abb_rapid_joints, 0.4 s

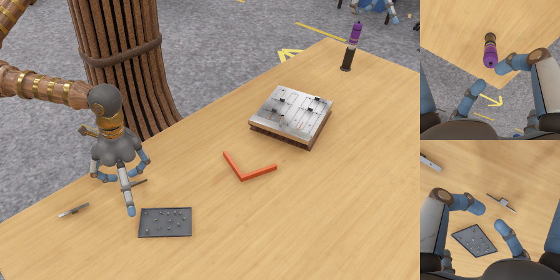R joints 79 65 -101 108 63 -88 -35, 571 -444 823, 0 -1 -100, 40 92 -1, 29, tips 0 -24 163, 146 0 158, 0 25 163, -146 0 157. L joints 74 75 -74 79 72 -102 82, 651 682 1021, 0 0 -100, -15 -99 0, 29, tips 0 24 163, 146 0 157, 0 -24 163, -146 0 158. Torso joints 359. Base. Camera 1263 -748 1630, -53 51 -68, 69 73 0
T_ROB_R: MoveAbsJ [79.0,64.9,-100.6,107.5,62.8,-88.0,-35.2], vmax, fine, tool0;
T_ROB_R: g_MoveTo 29.0;
T_ROB_R: Set_thumb [0.0,-24.1,162.7];
T_ROB_R: Set_index [145.8,-0.1,157.7];
T_ROB_R: Set_middle [0.1,24.5,162.6];
T_ROB_R: Set_ring [-145.5,-0.1,157.4];
T_ROB_L: MoveAbsJ [73.7,74.9,-73.7,78.7,71.6,-102.2,82.3], vmax, fine, tool0;
T_ROB_L: g_MoveTo 28.5;
T_ROB_L: Set_thumb [0.0,24.2,162.9];
T_ROB_L: Set_index [146.1,0.0,157.4];
T_ROB_L: Set_middle [0.0,-24.0,163.1];
T_ROB_L: Set_ring [-145.8,0.0,157.7];
Set_torso [358.8];
Set_base [0.0,0.0,0.0];

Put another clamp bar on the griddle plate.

T_ROB_R: MoveAbsJ [84.0,67.2,-101.5,101.2,65.4,-83.8,-52.4], vmax, fine, tool0;
T_ROB_R: g_MoveTo 29.2;
T_ROB_R: Set_thumb [0.0,-24.1,162.8];
T_ROB_R: Set_index [146.2,-0.1,158.0];
T_ROB_R: Set_middle [0.0,24.6,162.6];
T_ROB_R: Set_ring [-145.3,-0.1,157.8];
T_ROB_L: MoveAbsJ [73.7,74.8,-73.7,78.7,71.5,-102.1,82.3], vmax, fine, tool0;
T_ROB_L: g_MoveTo 28.7;
T_ROB_L: Set_thumb [0.0,23.8,163.0];
T_ROB_L: Set_index [146.4,0.0,157.4];
T_ROB_L: Set_middle [0.0,-24.1,163.0];
T_ROB_L: Set_ring [-145.9,0.0,157.8];
Set_base [0.0,-0.1,0.0];
